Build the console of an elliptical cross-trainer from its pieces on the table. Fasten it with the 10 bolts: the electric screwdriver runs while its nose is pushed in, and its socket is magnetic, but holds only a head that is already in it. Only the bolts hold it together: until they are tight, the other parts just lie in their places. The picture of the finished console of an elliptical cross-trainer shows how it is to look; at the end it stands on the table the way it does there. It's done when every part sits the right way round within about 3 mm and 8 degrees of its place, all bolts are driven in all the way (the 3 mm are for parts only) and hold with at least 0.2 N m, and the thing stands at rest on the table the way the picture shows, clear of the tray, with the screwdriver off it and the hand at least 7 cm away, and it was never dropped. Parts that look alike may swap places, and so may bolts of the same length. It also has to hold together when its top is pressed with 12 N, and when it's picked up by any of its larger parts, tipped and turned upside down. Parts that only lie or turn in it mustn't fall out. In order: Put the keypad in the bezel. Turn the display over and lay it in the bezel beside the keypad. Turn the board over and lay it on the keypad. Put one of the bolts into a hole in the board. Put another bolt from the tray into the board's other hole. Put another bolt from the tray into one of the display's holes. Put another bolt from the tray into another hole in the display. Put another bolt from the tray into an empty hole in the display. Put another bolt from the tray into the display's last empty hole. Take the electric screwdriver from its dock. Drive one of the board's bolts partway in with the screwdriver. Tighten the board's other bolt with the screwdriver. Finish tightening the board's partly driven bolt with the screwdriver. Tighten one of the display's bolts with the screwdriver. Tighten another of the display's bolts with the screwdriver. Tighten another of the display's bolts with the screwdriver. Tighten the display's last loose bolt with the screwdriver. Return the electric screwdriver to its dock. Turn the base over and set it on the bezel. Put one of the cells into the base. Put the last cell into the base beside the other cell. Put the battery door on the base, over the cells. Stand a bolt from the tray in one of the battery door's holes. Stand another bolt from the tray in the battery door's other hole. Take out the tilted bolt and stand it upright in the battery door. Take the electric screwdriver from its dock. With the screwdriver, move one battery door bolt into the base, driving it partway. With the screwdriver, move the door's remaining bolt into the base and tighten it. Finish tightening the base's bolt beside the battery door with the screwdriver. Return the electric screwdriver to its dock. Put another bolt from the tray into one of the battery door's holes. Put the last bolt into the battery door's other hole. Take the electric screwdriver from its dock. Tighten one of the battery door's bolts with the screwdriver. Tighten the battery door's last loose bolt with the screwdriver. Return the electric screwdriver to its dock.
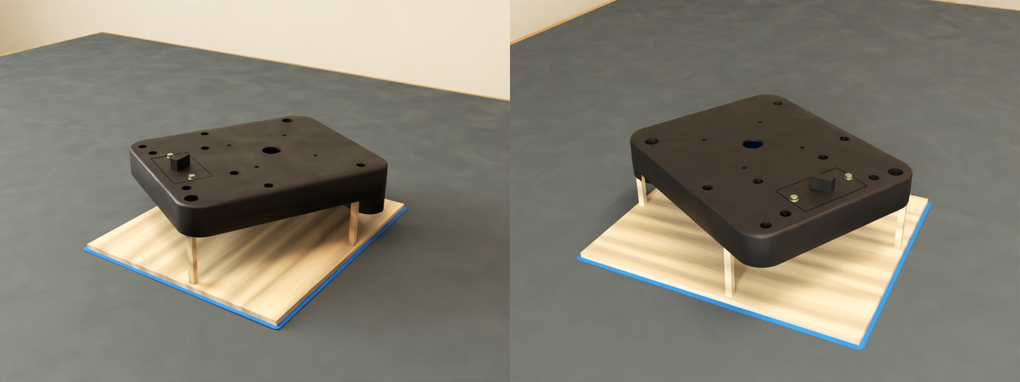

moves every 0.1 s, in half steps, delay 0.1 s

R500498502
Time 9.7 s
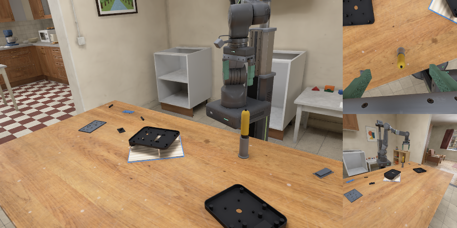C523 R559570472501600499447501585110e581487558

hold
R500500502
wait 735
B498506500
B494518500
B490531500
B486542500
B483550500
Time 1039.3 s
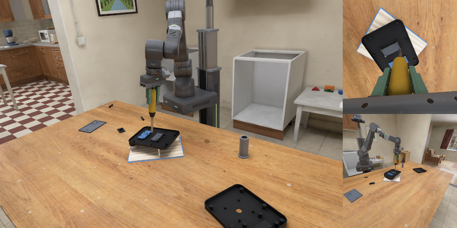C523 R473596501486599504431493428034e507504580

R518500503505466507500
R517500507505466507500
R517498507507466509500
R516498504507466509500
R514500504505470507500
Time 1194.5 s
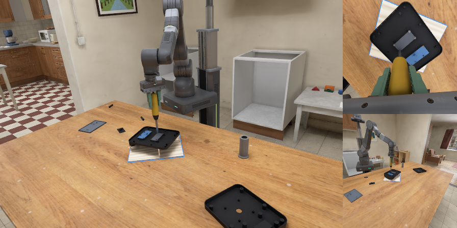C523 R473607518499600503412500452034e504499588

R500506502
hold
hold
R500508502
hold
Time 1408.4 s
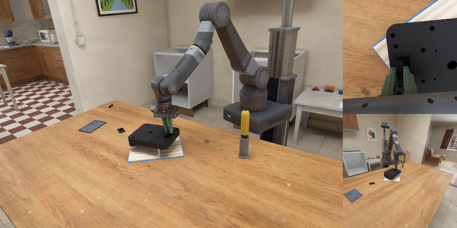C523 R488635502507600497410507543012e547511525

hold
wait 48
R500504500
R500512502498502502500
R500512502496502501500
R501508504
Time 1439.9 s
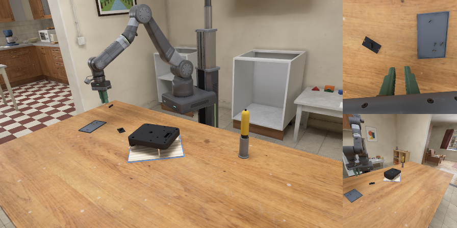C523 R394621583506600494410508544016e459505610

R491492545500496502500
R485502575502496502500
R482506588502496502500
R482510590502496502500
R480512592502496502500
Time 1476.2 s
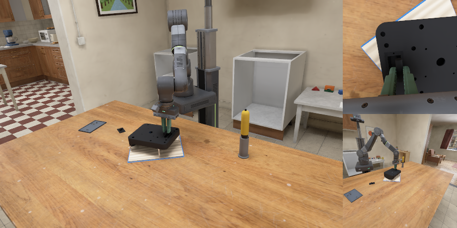C523 R485636504495600502410494543012e508515568

R500506502
hold
hold
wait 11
R502500502
R502504500
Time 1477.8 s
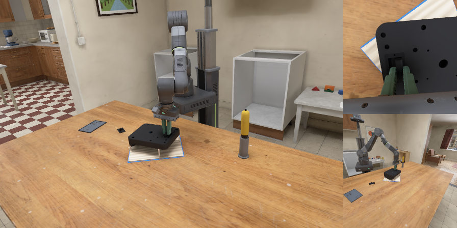C523 R485637504495600502410494543012e508516567

R500506500
R500504502
hold
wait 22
R500498502500500500504
hold
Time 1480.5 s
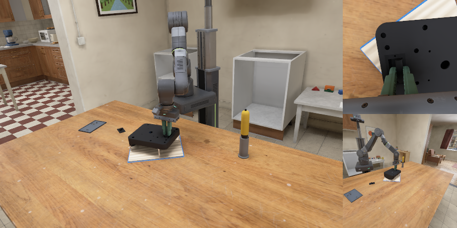C523 R485639504495600502410494543012e508517567

hold
hold
hold
hold
hold
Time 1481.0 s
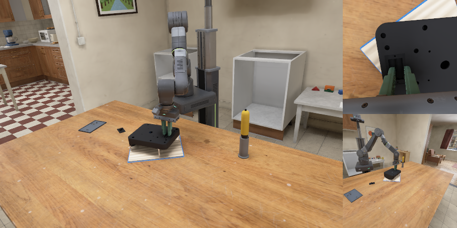C523 R485638504495600502410494543016e508517567

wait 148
R500490502
R500482502500500500506
R497474504
R493468509500502500500
R472462526
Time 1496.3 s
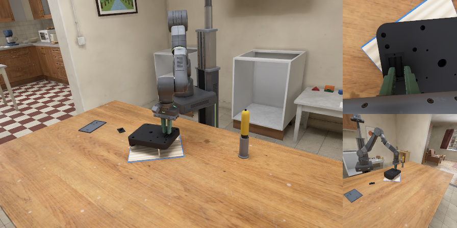C523 R485635504495600503410494543016e508515568

R449460545498504498500
R432470558498504498500
R429482566498504498500
R429494566498506498500
R427502566
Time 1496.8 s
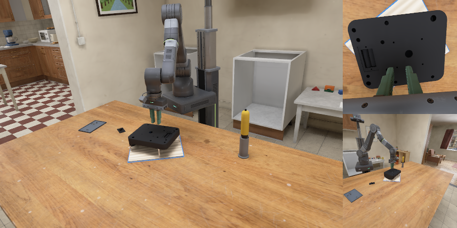C523 R471627516496600501411496546022e501507578

R423510567500504500500
R421514567500504498500
R421514567500504498500
R422516571500504500500
R425514569498504500500
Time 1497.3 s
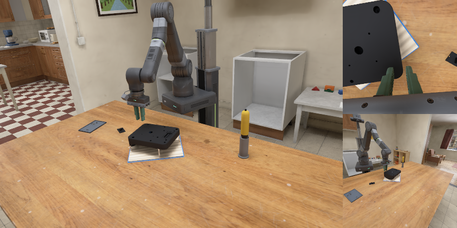C523 R449630534499600501413498549022e488505585

R427514568498504500500
R427518566498504500500
R427524564500504498500
R432532558500504498500
R439540551500504500500
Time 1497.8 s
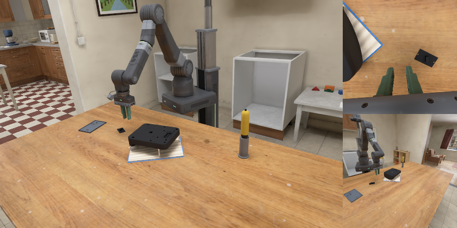C523 R428636552500600499415500553022e474507590

R451540541500504500500
R465536533498504500500
R476526523
R484516514
hold
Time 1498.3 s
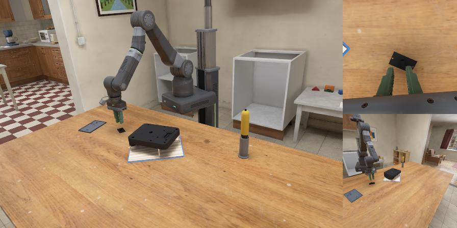C523 R415646562501600498417502555022e463513590

hold
hold
hold
hold
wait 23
R502502502
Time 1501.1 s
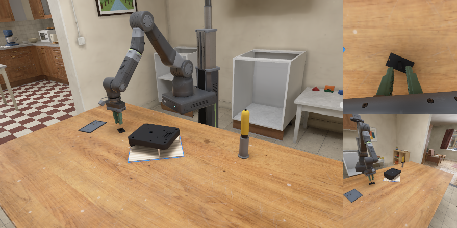C523 R414647563501600498417502555022e462513590

R501518506502502500500
R503536509
R503540507
R505536505
R504526503
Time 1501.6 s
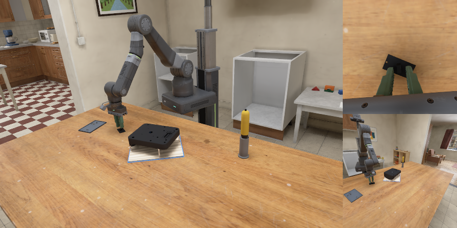C523 R415654564501600499417501556022e459517587

R502518502
R502508500500500500500
hold
R502498502
R500498502500500500494
hold
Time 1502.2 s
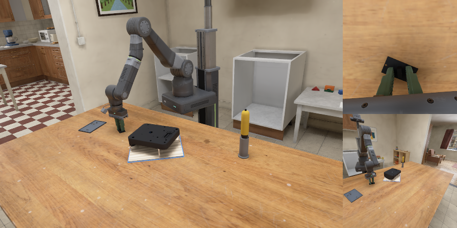C523 R415658564501600500417501556022e457520585

hold
R502498502500500500494
hold
R502498502500500500497
hold
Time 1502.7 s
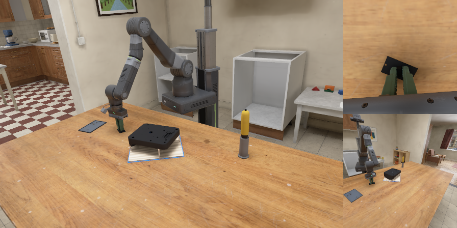C523 R415658564501600500417501556010e457520585

R500500500500500500497
hold
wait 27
R502500502
hold
hold
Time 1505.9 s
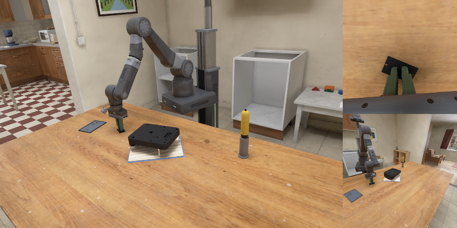C523 R415658564501600500417501556007e457520585

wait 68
R500496502
R500490502
R500482502
R502476500500504500500
R507464493500510500500
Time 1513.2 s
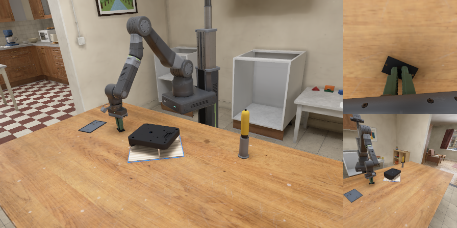C523 R415656564501600500417501556007e458519586

R523446479500516502500
R537432467500520502500
R549428459502520502500
R554434450502522502500
R563444443500524500500
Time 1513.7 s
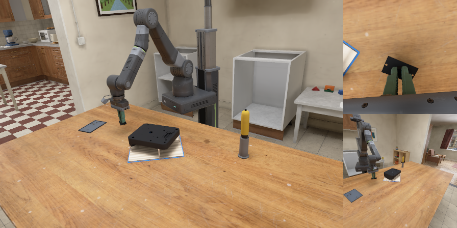C523 R422641557500600500427500568007e469509589

R568454440498524500500
R572464440500524502500
R576472443500524502500
R578476439498524500500
R578476437498522500500
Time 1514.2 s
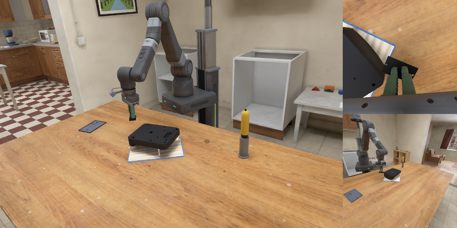C523 R442629540498600501445498583007e485504588

R578476437498522502500
R576478437498524502500
R572480438498524502500
R570486440498522502500
R572494438498522500500
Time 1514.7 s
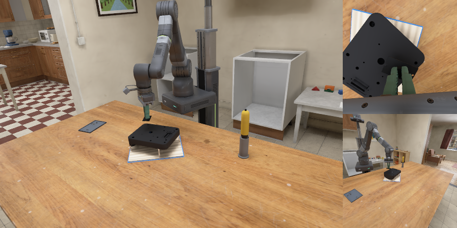C523 R463623522497600500465499594007e497504583

R574506439498524500500
R571522444498526502500
R562536453496524501500
R544544464496520501500
R528542478498514500500
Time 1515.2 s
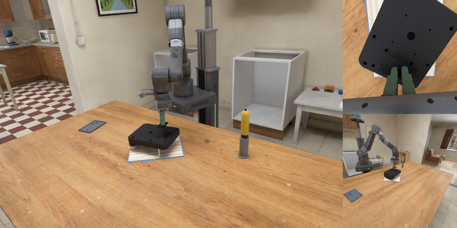C523 R483627506495600500487500599007e507510574

R514530490498506500500
R506516499
R501506504
hold
hold
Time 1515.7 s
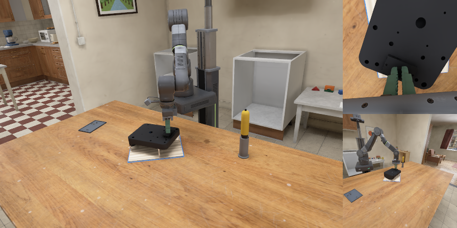C523 R487635503495600499494500600007e509515569

hold
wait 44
R500502500
R498506498
R498506498
R500504500
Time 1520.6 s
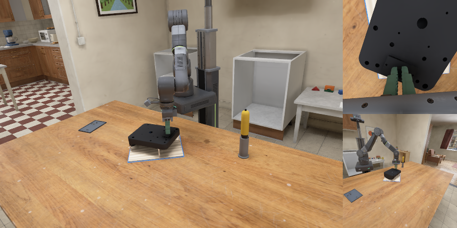C523 R486636502495600499494501600007e508515568

R500502502
hold
hold
hold
hold
R502498502
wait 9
R502500502
hold
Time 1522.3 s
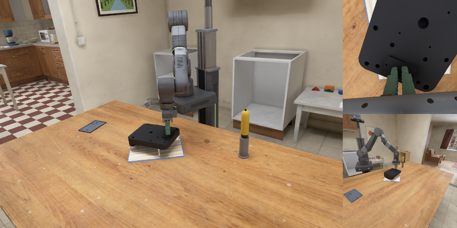C523 R486637502495600499494501600007e508516568

hold
hold
hold
hold
hold
hold
hold
hold
hold
hold
hold
hold
hold
hold
R499500504
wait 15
R500500502
R500502502
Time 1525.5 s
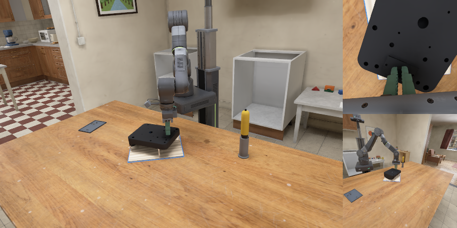C523 R486637502495600499494501600007e508516568

R500502502
R502502502
R501500504
hold
R504500503500500498500
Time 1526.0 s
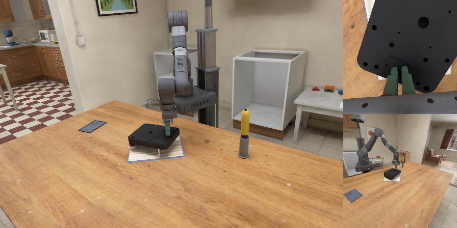C523 R487638502495600499494501600007e509516567

R504500503501500496500
R502500502501500494500
R502500502499500494500
R502500502
R500500502500500498500
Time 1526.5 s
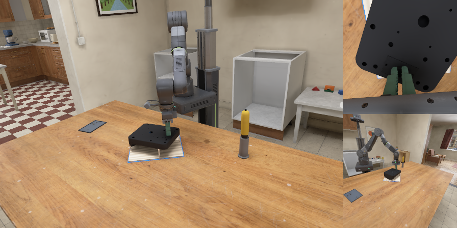C523 R487638502499600499494500600007e508516567

R498500502
R496500501
hold
hold
hold
